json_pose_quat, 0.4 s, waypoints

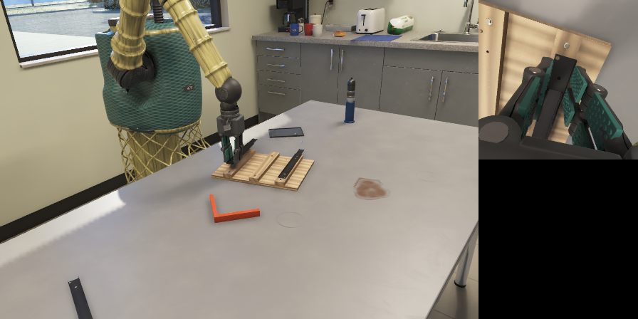R 671 -243 827, -1 0 -100, -96 -29 1, 24. Base. Camera 1506 -1123 1374, -61 67 -42, 75 65 -6
{"arm": {"position": [0.671, -0.243, 0.827], "rotation": [0.002, 0.802, -0.597, -0.002], "gripper": 0.024}, "base": [0.000, 0.000, 0.000]}

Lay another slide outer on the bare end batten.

{"arm": {"position": [0.671, -0.243, 0.826], "rotation": [0.001, 0.802, -0.598, -0.003], "gripper": 0.000}}
